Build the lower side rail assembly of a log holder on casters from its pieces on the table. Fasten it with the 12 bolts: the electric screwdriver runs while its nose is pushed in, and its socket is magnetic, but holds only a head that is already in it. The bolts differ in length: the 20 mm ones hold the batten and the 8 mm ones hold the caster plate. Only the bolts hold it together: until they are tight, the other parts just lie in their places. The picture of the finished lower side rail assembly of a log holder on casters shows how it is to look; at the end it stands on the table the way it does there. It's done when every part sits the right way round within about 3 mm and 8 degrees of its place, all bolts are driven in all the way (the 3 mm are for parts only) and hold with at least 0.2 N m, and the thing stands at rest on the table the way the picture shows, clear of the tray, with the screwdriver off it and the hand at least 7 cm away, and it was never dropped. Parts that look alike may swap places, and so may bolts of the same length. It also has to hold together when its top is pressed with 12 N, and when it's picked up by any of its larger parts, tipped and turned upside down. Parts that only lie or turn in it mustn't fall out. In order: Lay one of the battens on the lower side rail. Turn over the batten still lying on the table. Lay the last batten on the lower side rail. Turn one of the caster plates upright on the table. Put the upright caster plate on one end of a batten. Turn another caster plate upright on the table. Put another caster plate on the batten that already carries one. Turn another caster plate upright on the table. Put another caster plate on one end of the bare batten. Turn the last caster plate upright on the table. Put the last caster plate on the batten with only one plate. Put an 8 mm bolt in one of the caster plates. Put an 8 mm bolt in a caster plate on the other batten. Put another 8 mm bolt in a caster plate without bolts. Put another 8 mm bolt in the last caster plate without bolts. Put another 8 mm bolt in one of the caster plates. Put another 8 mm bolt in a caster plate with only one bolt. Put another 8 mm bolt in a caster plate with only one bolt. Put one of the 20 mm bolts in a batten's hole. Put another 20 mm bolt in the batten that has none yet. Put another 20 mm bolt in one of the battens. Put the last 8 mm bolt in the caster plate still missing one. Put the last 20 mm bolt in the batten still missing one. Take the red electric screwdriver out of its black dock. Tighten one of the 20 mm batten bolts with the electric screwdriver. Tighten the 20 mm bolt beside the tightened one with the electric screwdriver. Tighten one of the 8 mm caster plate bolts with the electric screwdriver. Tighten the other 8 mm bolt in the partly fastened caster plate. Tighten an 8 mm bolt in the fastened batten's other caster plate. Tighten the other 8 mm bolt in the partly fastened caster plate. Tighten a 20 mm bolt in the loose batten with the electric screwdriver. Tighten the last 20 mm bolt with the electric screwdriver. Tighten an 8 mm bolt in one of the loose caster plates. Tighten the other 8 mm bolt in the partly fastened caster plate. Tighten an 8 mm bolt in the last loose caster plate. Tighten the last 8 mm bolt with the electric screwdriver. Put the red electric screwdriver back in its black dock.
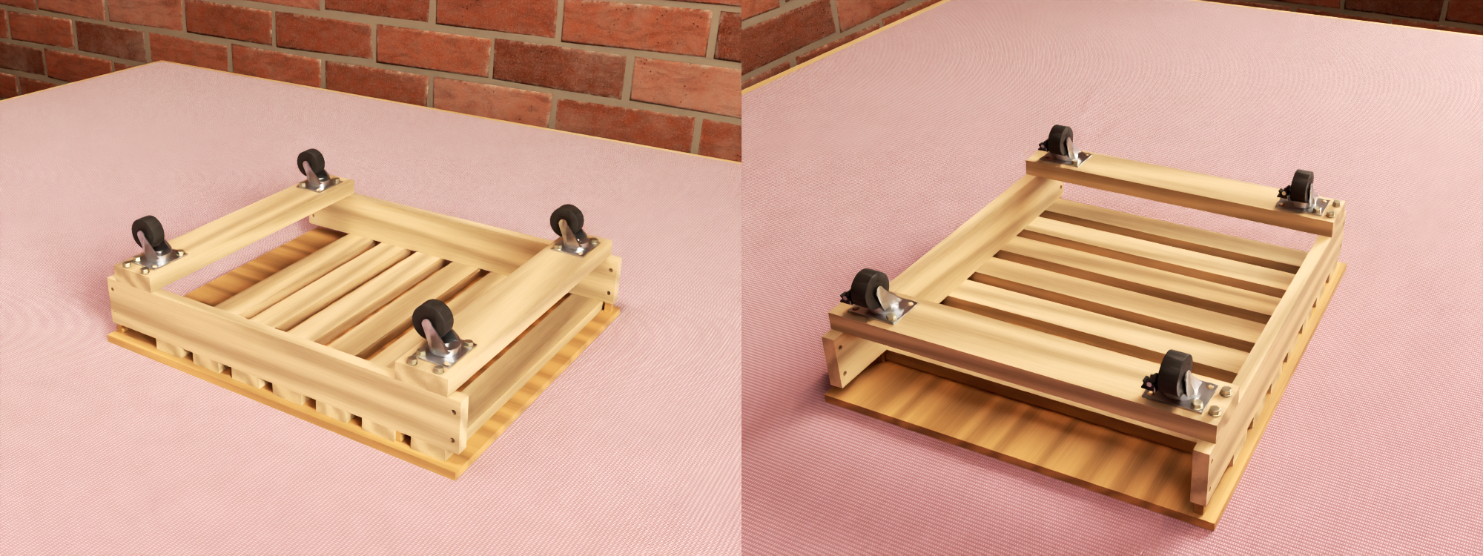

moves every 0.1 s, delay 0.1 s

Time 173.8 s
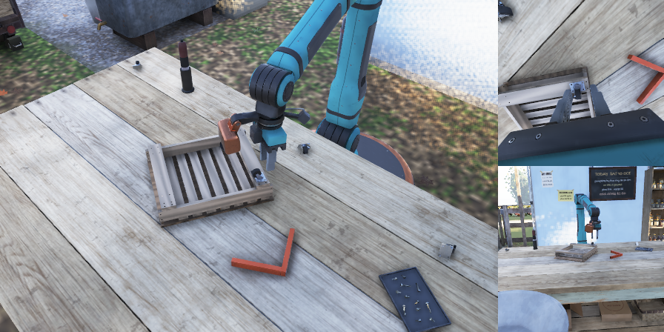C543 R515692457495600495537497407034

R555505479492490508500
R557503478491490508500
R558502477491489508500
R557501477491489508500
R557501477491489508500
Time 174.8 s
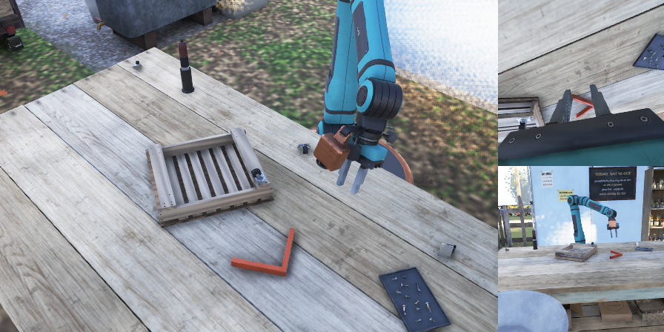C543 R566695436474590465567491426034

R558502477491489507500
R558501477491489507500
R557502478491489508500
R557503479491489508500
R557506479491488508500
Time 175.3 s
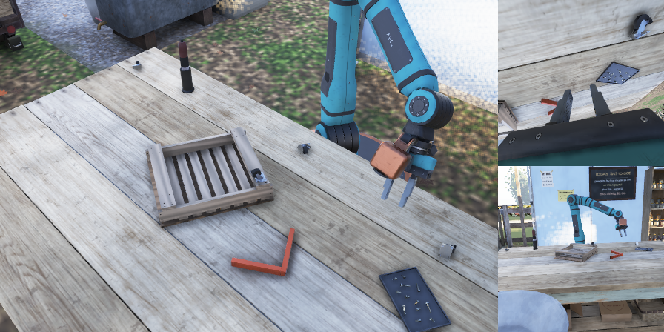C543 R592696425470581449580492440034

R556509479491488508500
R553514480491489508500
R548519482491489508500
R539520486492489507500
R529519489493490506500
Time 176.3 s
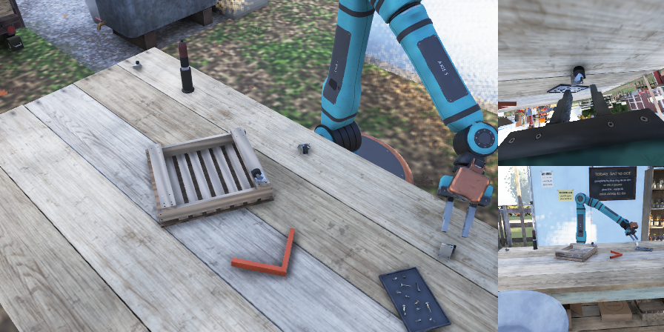C543 R623709413472561426593500464034

R500504501
R500502501
hold
hold
hold
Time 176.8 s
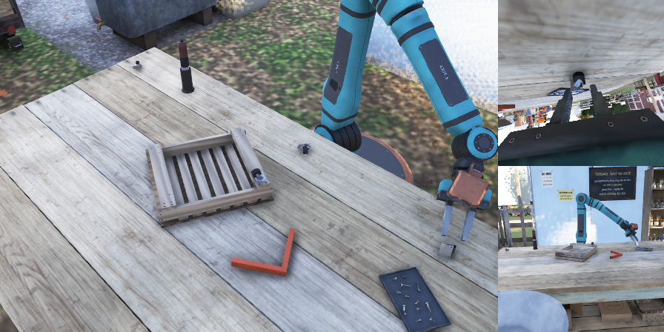C543 R623712412472562426594500465034

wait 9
R500499501
R499503498
R498508496
R497510496
R498510497
R499508499
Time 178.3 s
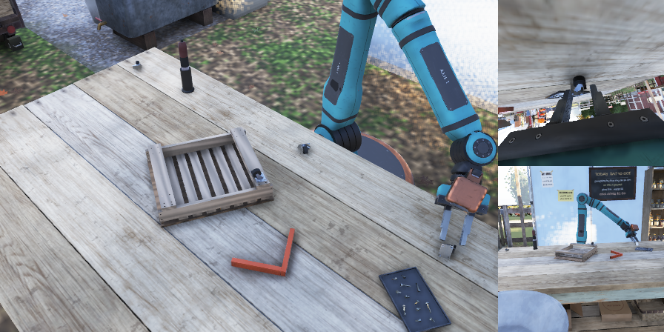C543 R622715411472562426594500465034

R499507500
R500505501
R500504502
R500503502
R500502501
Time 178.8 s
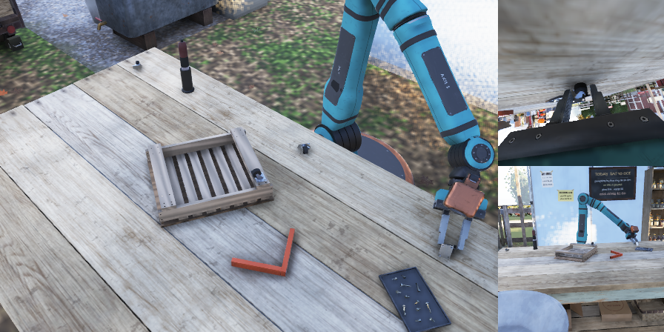C543 R622718411472562426594500465034

R500501501
R500501501
hold
hold
hold
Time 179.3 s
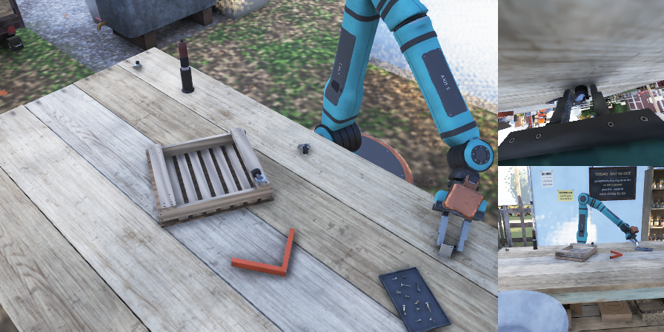C543 R622719411472562426594500465034

R500498501500500500497
hold
hold
R500499501500500500497
hold
R500499501500500500497
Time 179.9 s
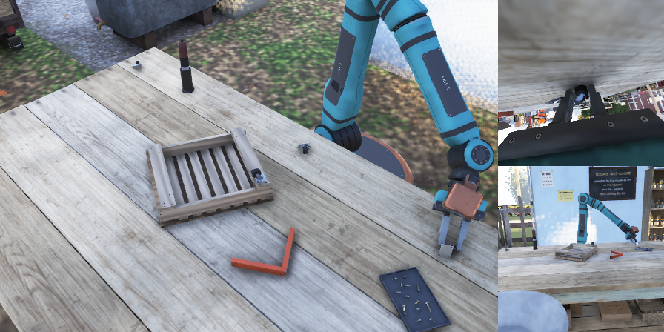C543 R622719411472562427594500465028

hold
R500498501499500500497
hold
R500499501500500500497
hold
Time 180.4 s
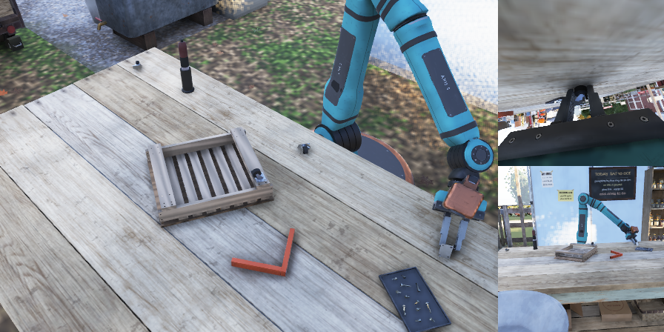C543 R622719411472561426594500465023

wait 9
R500498501
R500496502
R500494502502500499500
R500491502505500498500
R499491501511500496500
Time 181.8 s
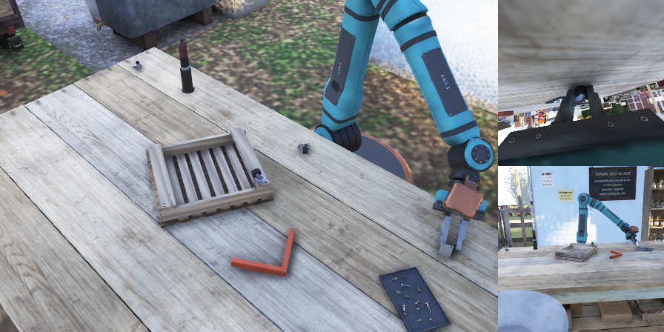C543 R622718411472563427594500465023

R500492501518500493500
R500493501523500491500
R501494501526500490500
R501494502528500490500
R501495502531500489500
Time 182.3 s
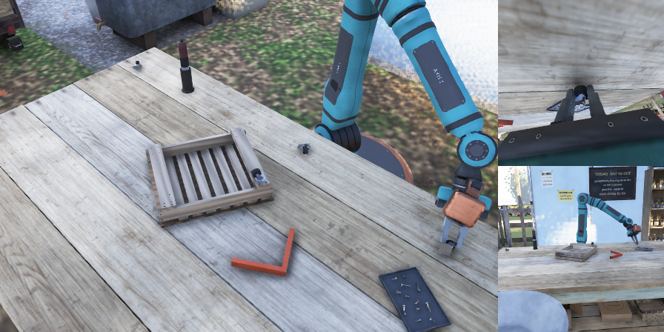C543 R622716411481585451593500464023

R501494502533500488500
R501495502534500487500
R501496502534500487500
R501498502534500487500
R500499501534500487500
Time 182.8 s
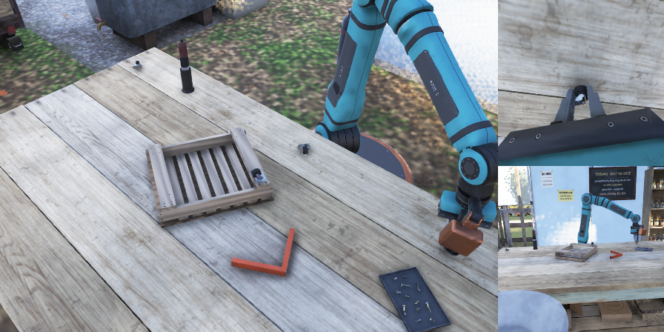C543 R622714411500600500593500464023

R500500502532500488500
R499500502529500490500
R500501502522500493500
R499502502516500495500
R499503501509500497500
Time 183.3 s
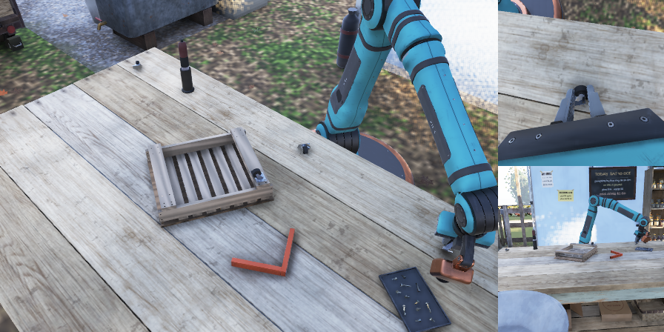C543 R623714411517589541593499464023

R498504499
R498503497
R498503497
R498503497
R498502497
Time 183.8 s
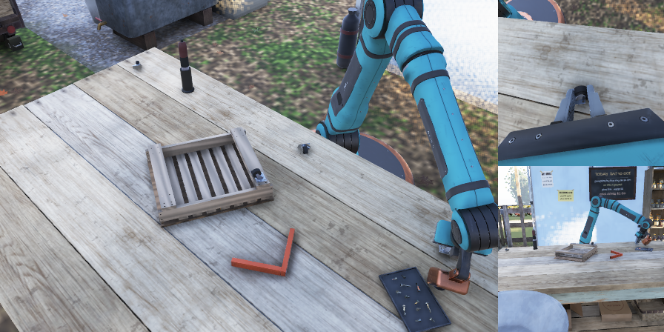C543 R622716410518586547593499464024

R498503498
R499503498500500501524
hold
hold
hold
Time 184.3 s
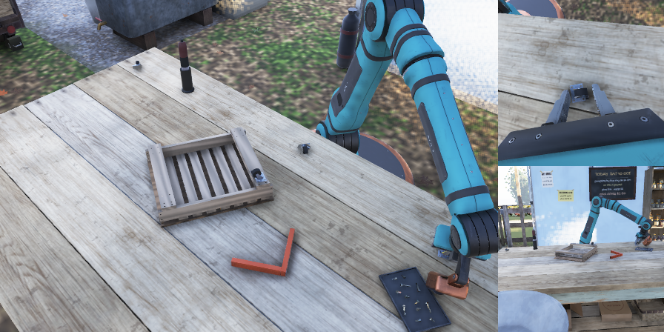C543 R622718409518586547593500464048

hold
R500495501
R500491501499499500500
R500488502498496499500
R500488502497492498500
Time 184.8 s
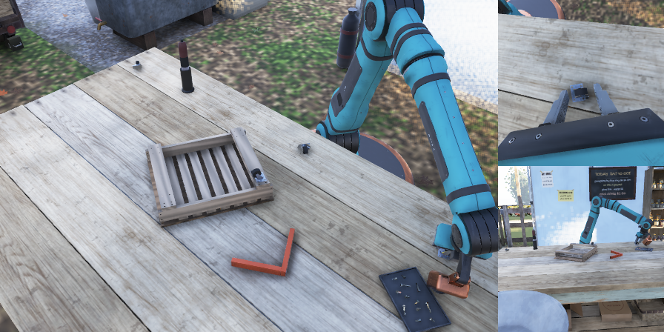C543 R622715409517587546594500466048

R500488501495485497500
R500488501493479497500
R499487501490473496500
R499487501489469495500
R500487501488467495500
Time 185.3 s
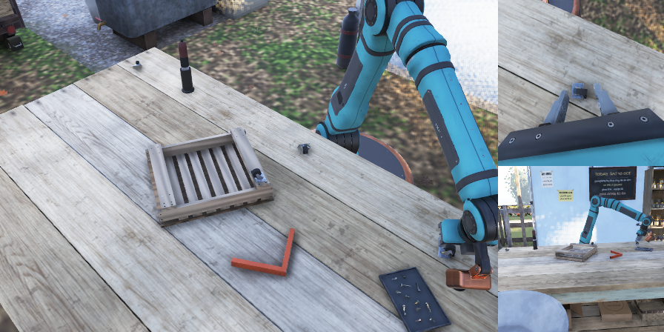C543 R621710409507591540600492500048

R500487502488467495500
R499488502488467495500
R497488503489467495500
R495494503489467495500
R494498504488467495500
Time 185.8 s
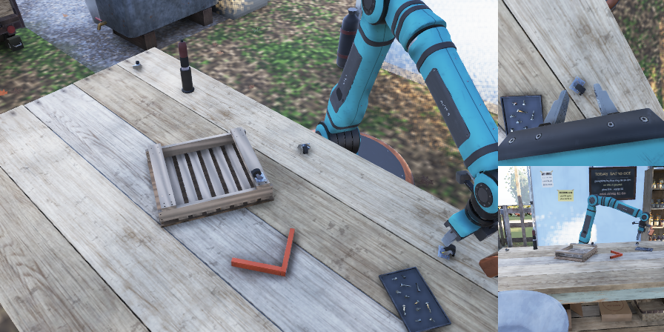C543 R621706409498597524584489553048

R494504504488467495500
R496507503488467495500
R498509501489470495500
R500508501490473495500
R499507501493479497500
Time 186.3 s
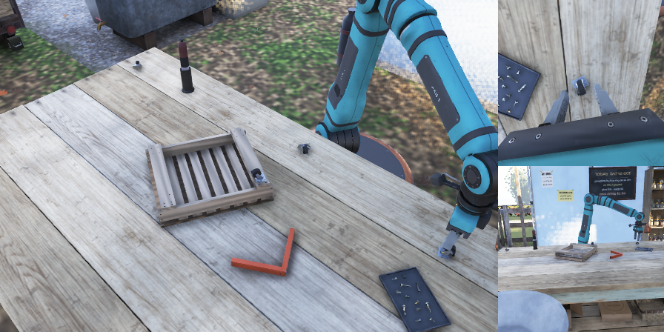C543 R619709410499600505548496588048

R499505501495486498500
R499502501497493499500
hold
hold
hold
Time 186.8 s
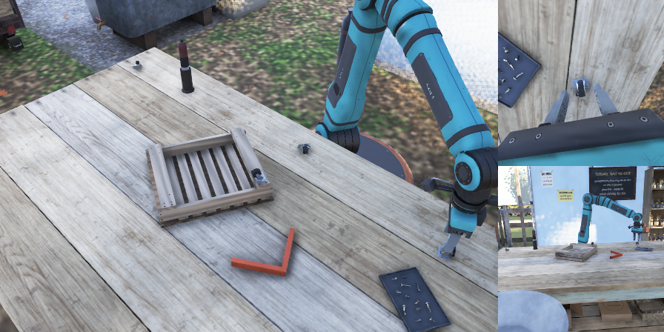C543 R619711410500600500536500593048

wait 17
R500500501500500500497
R500505501
R500510501500501500497
R500513501500502500500
R500513501500502500497
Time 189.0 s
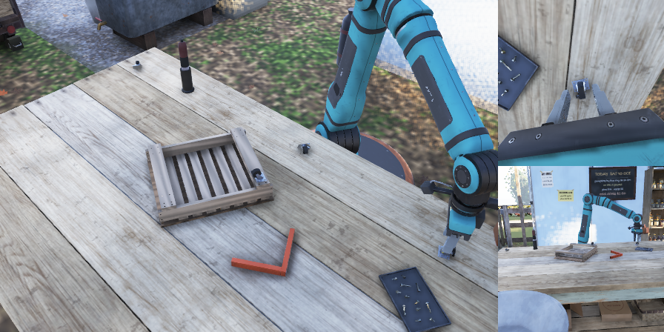C543 R619714410500600501537499593042

R500511500
R500509500499500500497
R500507501
R500505502500500500497
R500504501
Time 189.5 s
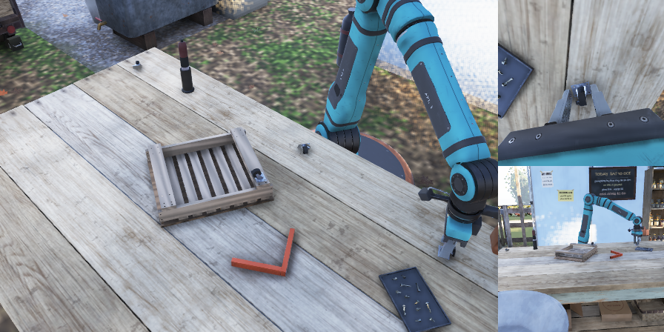C543 R619719410500600500537500593033

R500503501
R500502501
R500501501
R500501501
R500501501500500500503
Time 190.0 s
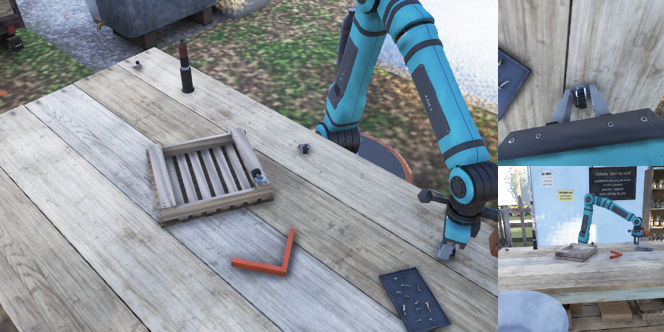C543 R619721410500600501538500593033

hold
R500499501500500500497
hold
hold
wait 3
R500498501499500500503
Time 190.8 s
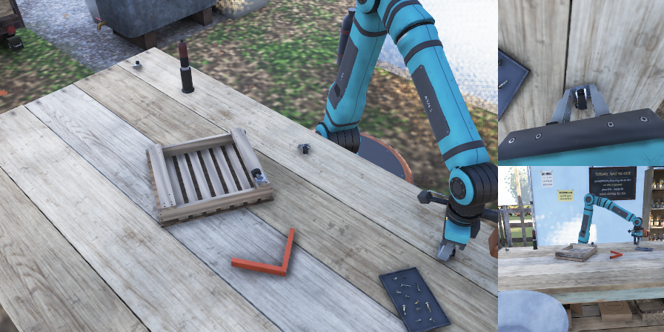C543 R619721410500600501538499593033

hold
R500498501500500500497
hold
hold
R500499501500500500497
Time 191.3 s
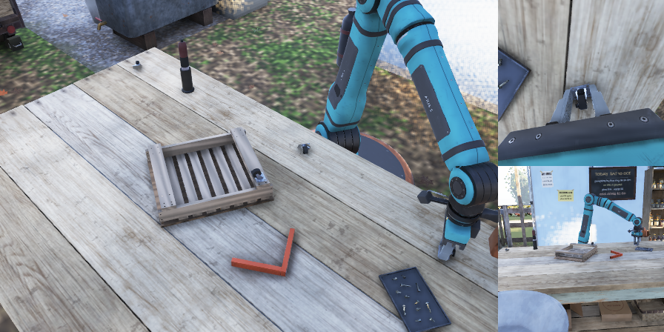C543 R619721409500600501538499593033

hold
hold
hold
R500498502499500500491
hold
R500498501500500500492
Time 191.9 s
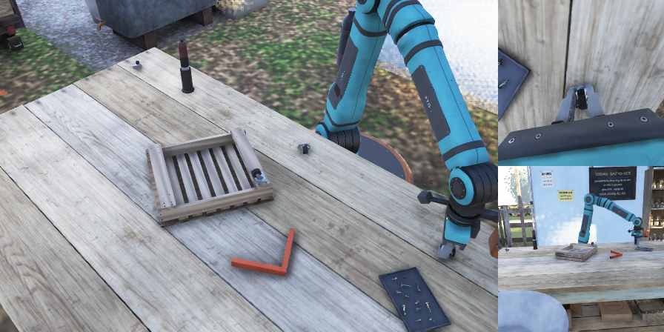C543 R619721410500600500538500593021

hold
hold
R500499501
R500499502499500500492
hold
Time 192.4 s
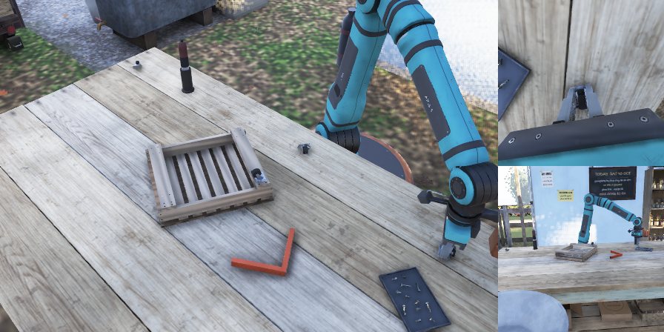C543 R619721409500600500538500593019

R500499501500500500500
R500499501
hold
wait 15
R500498501
R500496501
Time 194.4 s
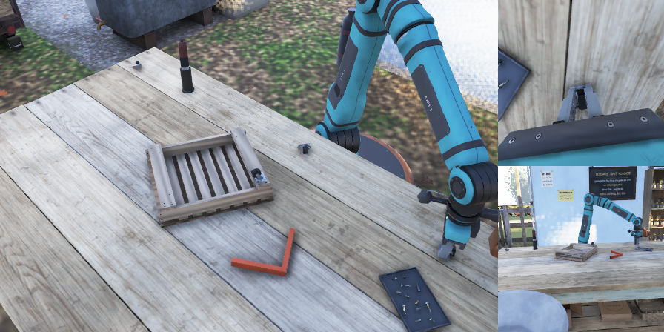C543 R619721410500600500538500593019

R499493502500501500500
R497488503500503500500
R492484507500507500500
R483479513500512500500
R472476521499517500500
